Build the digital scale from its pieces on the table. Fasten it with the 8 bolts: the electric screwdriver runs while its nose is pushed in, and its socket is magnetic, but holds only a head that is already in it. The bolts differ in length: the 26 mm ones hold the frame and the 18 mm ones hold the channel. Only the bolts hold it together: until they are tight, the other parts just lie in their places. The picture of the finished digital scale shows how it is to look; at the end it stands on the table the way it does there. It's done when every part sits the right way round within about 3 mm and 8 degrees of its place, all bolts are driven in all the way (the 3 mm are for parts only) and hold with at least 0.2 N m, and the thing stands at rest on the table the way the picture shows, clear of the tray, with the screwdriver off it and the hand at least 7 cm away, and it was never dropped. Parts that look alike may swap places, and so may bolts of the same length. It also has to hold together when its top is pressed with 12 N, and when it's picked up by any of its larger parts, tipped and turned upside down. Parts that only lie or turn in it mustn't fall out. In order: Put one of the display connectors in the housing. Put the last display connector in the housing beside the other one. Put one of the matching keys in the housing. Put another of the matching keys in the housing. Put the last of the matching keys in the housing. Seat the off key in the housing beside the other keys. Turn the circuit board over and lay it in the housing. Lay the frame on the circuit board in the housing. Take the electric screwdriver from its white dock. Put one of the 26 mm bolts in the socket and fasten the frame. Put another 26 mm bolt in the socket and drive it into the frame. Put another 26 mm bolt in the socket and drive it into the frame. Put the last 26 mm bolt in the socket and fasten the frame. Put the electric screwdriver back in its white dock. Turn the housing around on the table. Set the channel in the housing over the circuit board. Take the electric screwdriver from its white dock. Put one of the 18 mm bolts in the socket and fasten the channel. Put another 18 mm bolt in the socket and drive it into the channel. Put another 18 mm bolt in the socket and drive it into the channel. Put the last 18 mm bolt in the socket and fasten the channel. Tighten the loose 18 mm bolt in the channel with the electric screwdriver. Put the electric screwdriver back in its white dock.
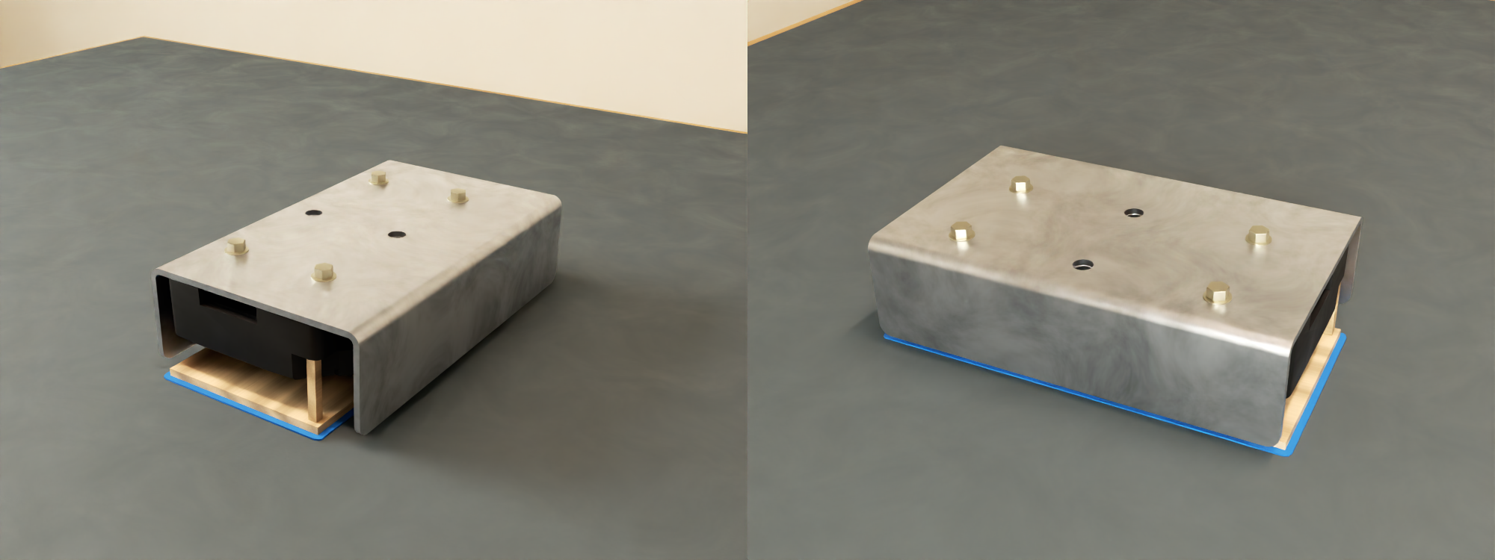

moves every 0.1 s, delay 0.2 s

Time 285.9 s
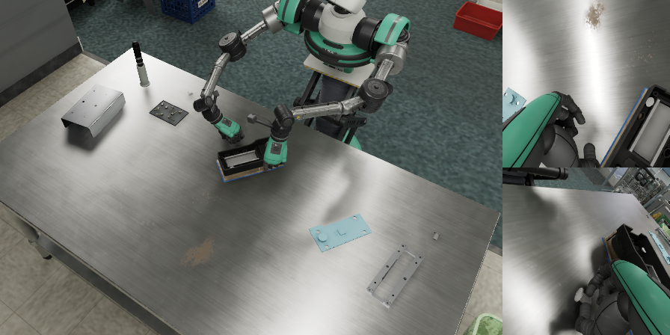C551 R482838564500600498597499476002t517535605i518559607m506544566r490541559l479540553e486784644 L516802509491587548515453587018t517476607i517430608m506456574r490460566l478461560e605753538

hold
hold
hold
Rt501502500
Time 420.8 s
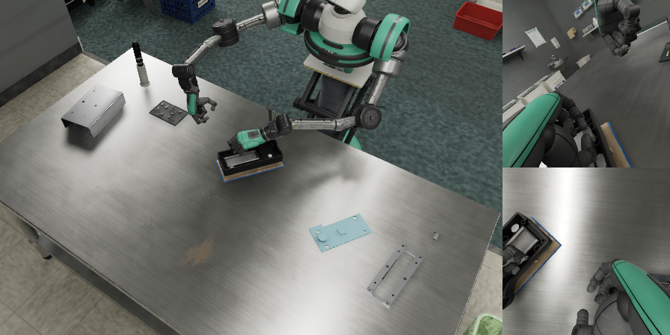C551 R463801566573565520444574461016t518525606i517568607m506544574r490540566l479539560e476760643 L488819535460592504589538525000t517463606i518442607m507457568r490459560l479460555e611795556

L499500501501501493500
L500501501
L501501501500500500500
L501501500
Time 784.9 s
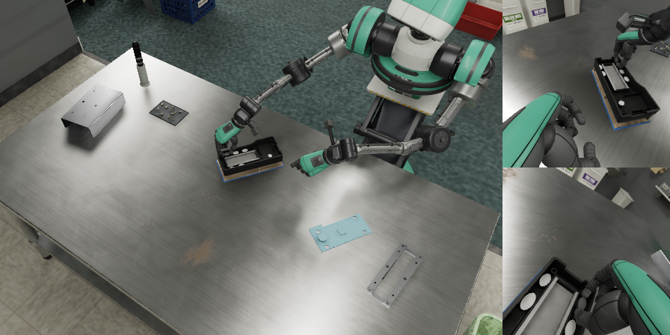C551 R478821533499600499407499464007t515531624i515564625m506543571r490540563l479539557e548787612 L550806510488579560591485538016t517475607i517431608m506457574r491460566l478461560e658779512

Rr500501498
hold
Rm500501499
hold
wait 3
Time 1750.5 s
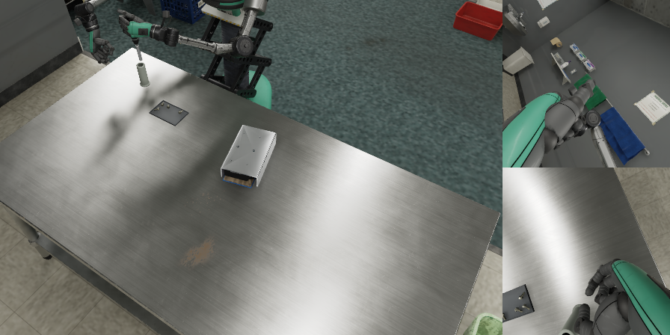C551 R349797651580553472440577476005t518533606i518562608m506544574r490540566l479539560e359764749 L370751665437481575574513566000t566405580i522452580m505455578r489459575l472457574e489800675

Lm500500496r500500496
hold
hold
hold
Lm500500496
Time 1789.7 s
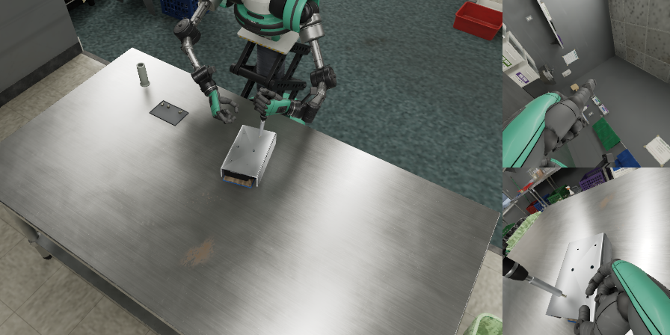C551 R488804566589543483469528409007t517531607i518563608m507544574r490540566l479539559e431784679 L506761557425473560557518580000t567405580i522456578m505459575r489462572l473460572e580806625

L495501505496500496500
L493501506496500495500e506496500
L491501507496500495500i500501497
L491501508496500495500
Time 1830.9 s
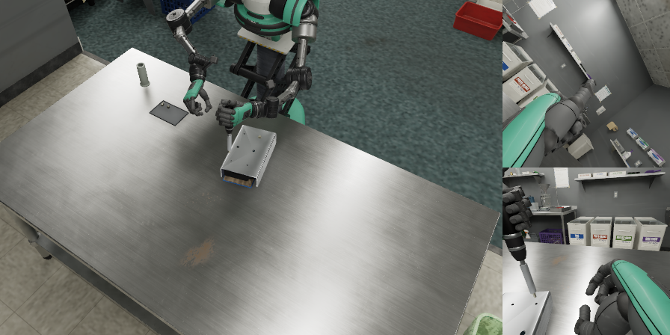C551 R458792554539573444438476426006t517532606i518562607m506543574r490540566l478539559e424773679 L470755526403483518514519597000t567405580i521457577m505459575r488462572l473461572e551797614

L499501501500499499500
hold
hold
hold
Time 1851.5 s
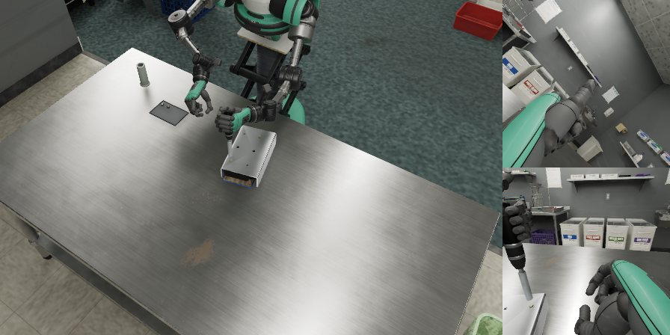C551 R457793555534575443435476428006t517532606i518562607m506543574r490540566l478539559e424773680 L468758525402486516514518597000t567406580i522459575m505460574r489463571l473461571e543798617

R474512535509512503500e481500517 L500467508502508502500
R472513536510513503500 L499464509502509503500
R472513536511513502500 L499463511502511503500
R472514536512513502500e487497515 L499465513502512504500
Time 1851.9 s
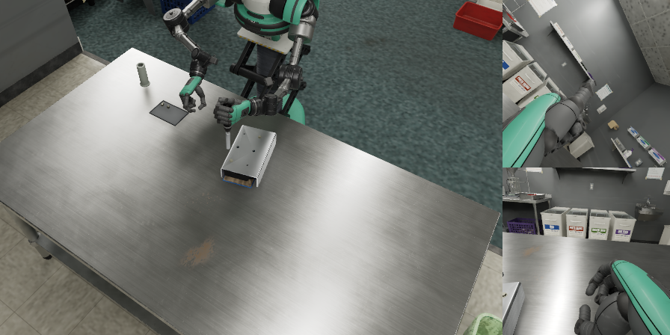C551 R446798568523582447425481437006t517532606i518562607m506543574r490540566l478539559e416774687 L468746528405482525522517596000t567406580i522459575m505460574r489463571l473461571e542792613

R471514536512513502500 L500469519503513504500
R470513536512513502500 L501474526503513505500
R470514536512513502500 L503480531503514505500
R471513536513513502500e490497512 L504487534503514505500
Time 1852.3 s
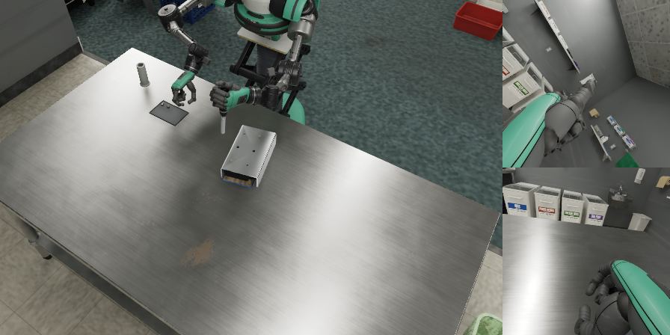C551 R433804584511590458414488451006t517532606i518562607m506543574r490540566l478539559e410774694 L468731536412474541538515591000t567406580i522459574m505460574r489463571l473461571e540786611

R472514535513513501500 L505493536503513504500
R472515535513514501500 L506501537503512504500
R471515536513514501500 L506505536502511504500
R471514537514513501500e493497511 L506510535501510504500e506524515
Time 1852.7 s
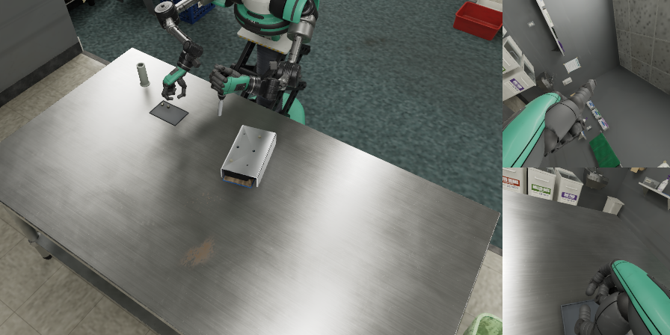C551 R420811599502596473406493467006t517532606i518562607m506543574r490540566l478539559e406774699 L470727551424466555554513583000t567406580i522459574m505460574r489463571l473461571e540793615

R472514536513513501500 L505511534501509504500e513523513
R472515535513513501500 L505512532502509503500
R479517527510510501500 L505509527501507502500
R489518513506506500500 L503506520500505502500
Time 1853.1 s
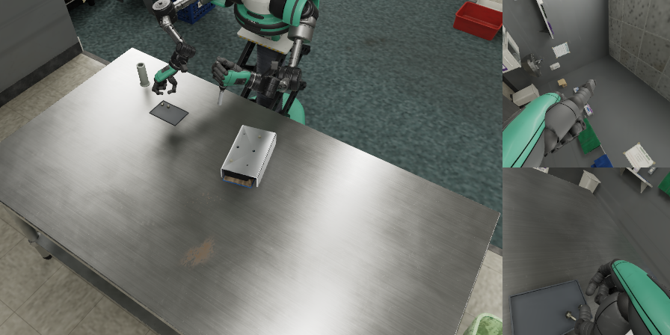C551 R407817616497600492401496485006t517532606i518562607m506543574r490540566l478539559e404774704 L472731566434459564564514575000t567406580i522459574m505460574r489463571l473461571e544804621

R496514504 L502503512500504501500
R500507501 L501501505
hold
hold
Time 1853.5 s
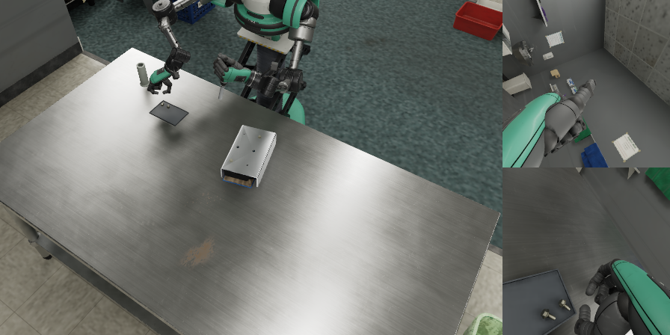C551 R402824621497600500400497493006t517532606i518562607m506543574r490540566l478539559e404776705 L473733574440457567569514571000t567406580i522459574m505460574r489463571l473461571e544807624

hold
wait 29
R500502500
R501509498500501500500
R501515497500502501500
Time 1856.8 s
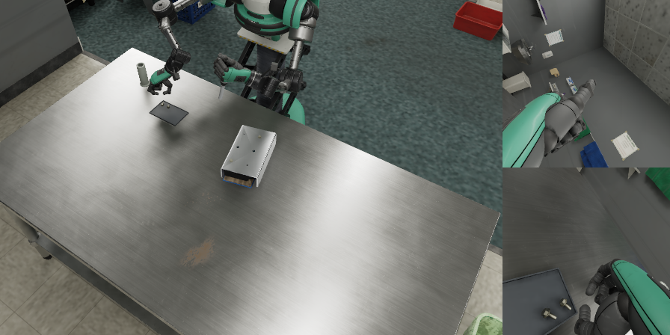C551 R402824621497600500400497493006t517532606i518562607m506543574r490540566l478539559e404776705 L473734574440457568569515571000t567406580i522459574m505460574r489463571l473461571e544807624

R501519496500502501500
R501520497
R501517499499501500500e503504498
R500511500
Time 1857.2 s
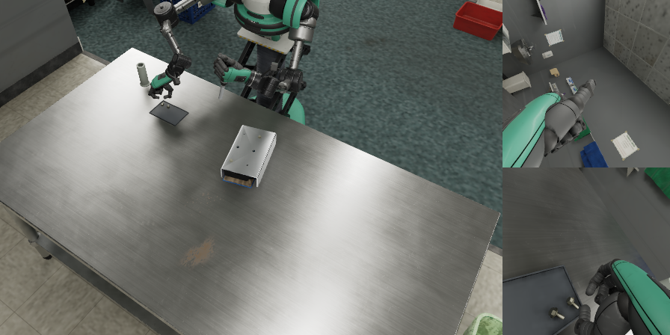C551 R402832620496600500400496495006t517532606i518562607m506543574r490540566l478539559e406779703 L473734574440457568569515571000t567406580i522459574m505460574r489463571l473461571e544807624

R500505501
hold
hold
R500499500
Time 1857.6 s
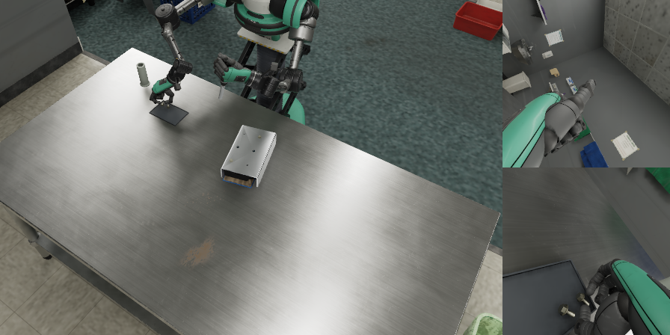C551 R403836619496600500400496496006t517532606i518562607m506543574r490540566l478539559e406780703 L473734574440457568569515571000t567406580i522459574m505460574r489463571l473461571e544807624

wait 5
R501500500
R501502500
R500503500
R500503500
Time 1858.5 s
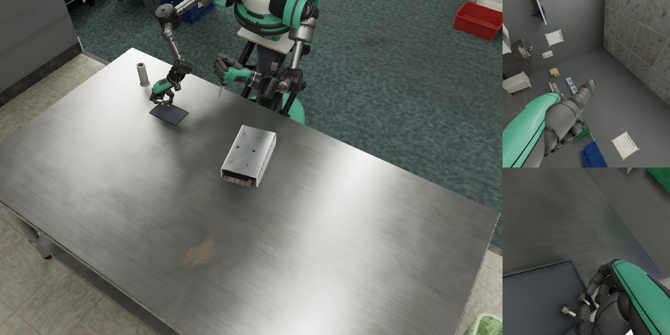C551 R403836619496600500400496496006t517532606i518562607m506543574r490540566l478539559e407780703 L473734574440457568569515571000t567406580i522459574m505460574r489463571l473461571e544807624

R500503500i500500501
R500499500
R500499501t501502500i500500501
Rt501505498i500497499m500500498r500500497l500500498
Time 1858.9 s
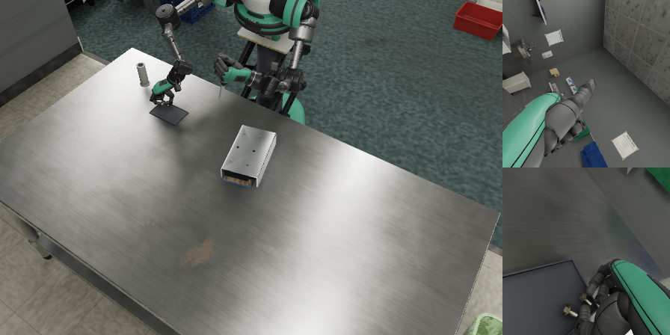C551 R403837619496600499400496496005t517532606i518562607m506543574r490540566l478539559e407780702 L474733574440457568569515571000t567406580i522459574m505460574r489463571l473461571e544807624

Rt501506498i501496498m500500497l501500497
Rm500500497r500500497
Rm500500497r500500497l501501498
Rt499495502i499503502m500500502r500500502l500500502
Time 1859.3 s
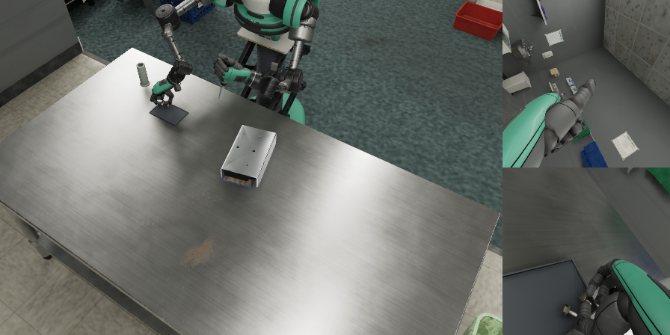C551 R403837619496600500400496496000t518537604i519558606m506543571r490540563l479539557e407780703 L473734574440457568569515571000t567406580i522459574m505460574r489463571l473461571e544807624

Rt499496502i499502502m500501504r500500504l500499503
R501501500m500500502r500500502
R501503500m500501502r500500501
R500504501t500501499i500499500m500500501
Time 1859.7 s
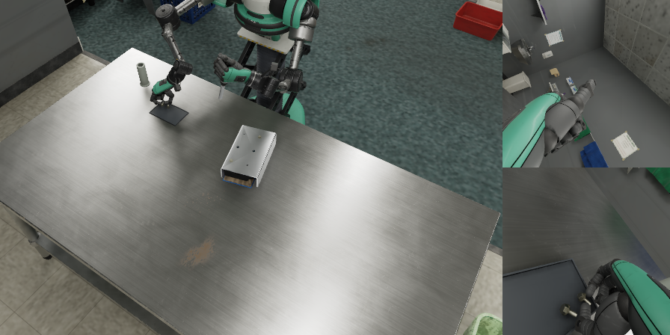C551 R403837619496600499400496496002t517534606i518560607m506543573r490540565l479539559e407780703 L473733574440457568569515571000t567406580i522459574m505460574r489463571l473461571e544807624

R500505501t501505498i501496499m500500499r500500499l500500499
Rt501508496i501493497m500500497r500500497l500500497
Rt501509496i501493497m500500497l501500497
Rt501510495i501492496m500500497r500500497
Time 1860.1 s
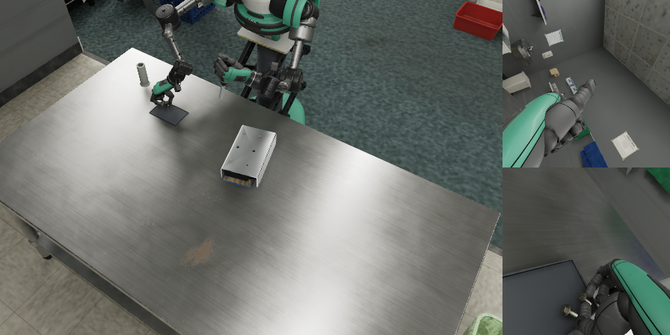C551 R402837619496600499400496496000t518538604i519556605m506543572r490540564l479539558e407781703 L474733574440457568569515571000t567406580i522459574m505460574r489463571l473461571e544807624

Rt502513493i502489494m500500497r500500497l501501498
Rm500500497l500500498
Rt501513493i502488494m500500497r500500497l500500498
Rt501512494m500500497l500500498
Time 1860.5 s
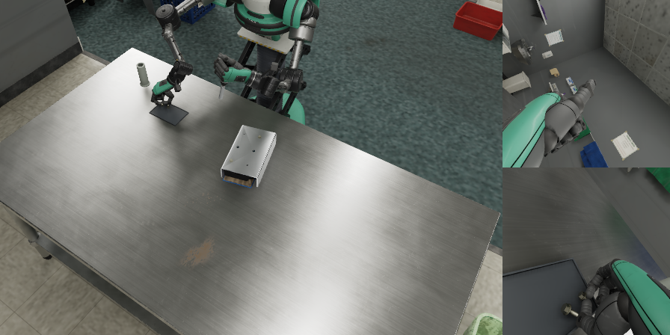C551 R403837619496600499400496496000t518540603i520555605m506543568r490540561l479539555e407781703 L474733574440457568569515571000t567406580i522459574m505460574r489463571l473461571e544807624

Rm500500497r500501497l500501498
Ri501487493m500500497
Rm500501498l500501499
Rm500501498r499501499l500501499
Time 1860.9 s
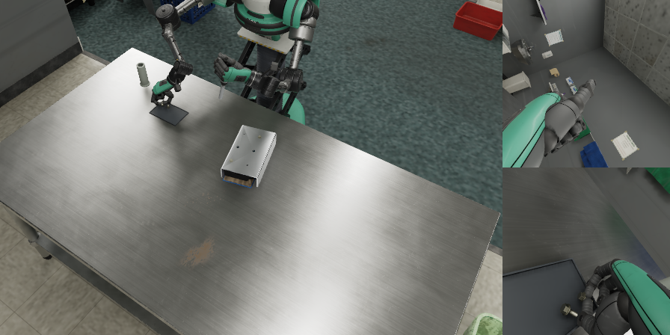C551 R402837619496600499400495496000t517541604i520555606m506544565r490541558l479540552e407781703 L474733574440457568569515571000t567406580i522459574m505460574r489463571l473461571e544807624

Ri502487492m500501499
Rr500501499l500501499
Rr500501499
Rr500502499
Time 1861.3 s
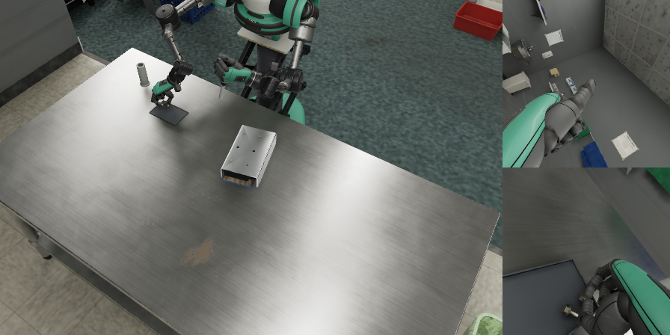C551 R403837619496600499400496496000t517541603i519555606m506545563r490542557l478541551e407781702 L474733574440457568569515571000t567406580i522459574m505460574r489463571l473461571e544807624

hold
Rt503512495
hold
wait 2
Ri503487491
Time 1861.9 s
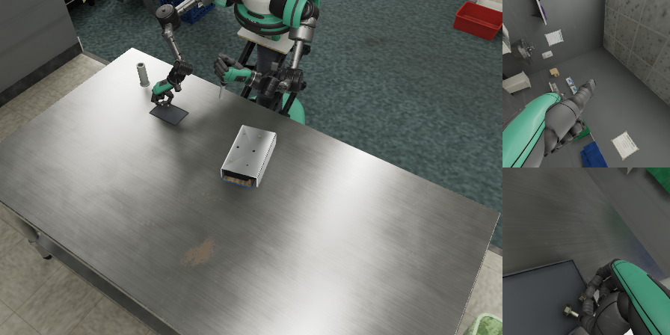C551 R403837619496600499400496496000t517541604i519555606m506545563r490543556l478542551e407781703 L474733574440457568569515571000t567406580i522459574m505460574r489463571l473461571e544807624

hold
hold
Rt503511495
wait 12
Ri503486490
hold
hold
hold
Rt504511496
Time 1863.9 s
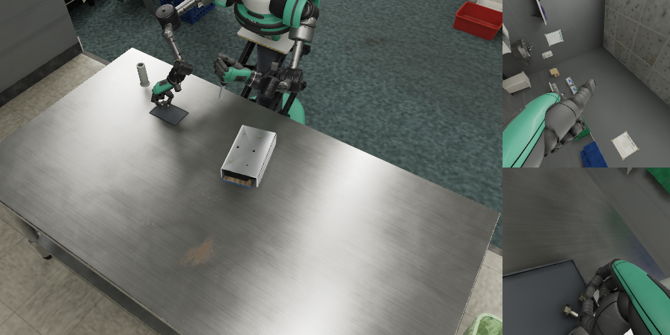C551 R403837619496600499400496496000t517541604i519555606m506545563r490543556l478542551e407781703 L474733574440457568569515571000t567406580i522459574m505460574r489463571l473461571e544807624

hold
hold
R500498501
R500489501
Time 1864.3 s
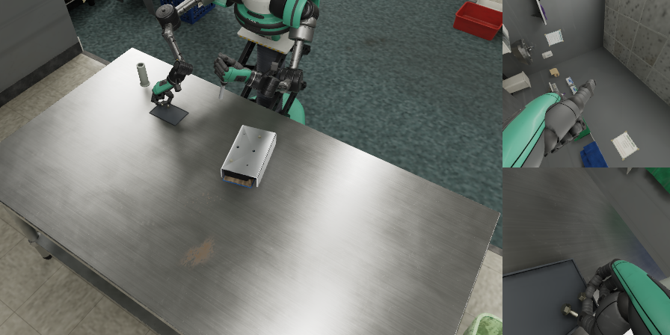C551 R403837619496600499400496496000t518541604i519555606m506545563r490543556l478542551e407781703 L474733574440457568569515571000t567406580i522459574m505460574r489463571l473461571e544807624

R501480500499499498500
R503475499498498496500t502511495
R508471497494496493500i503486489
R513467495490494488500
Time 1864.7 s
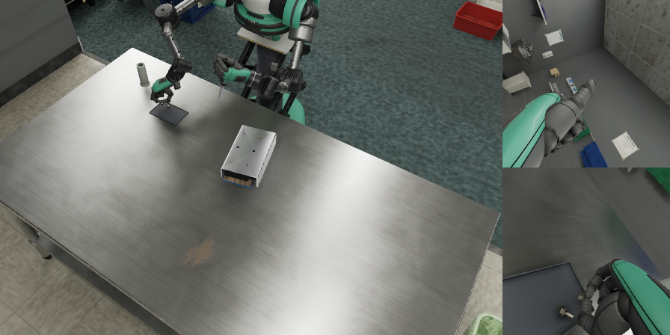C551 R403831619498600498400498495000t519541605i519555606m506545563r490543556l478542551e405778704 L473734574440457568569515571000t567406580i522459574m505460574r489463571l473461571e544807624

R517464494487492484500e489491519
R519463492485490482500
R522465490485490481500
R525470488485490481500
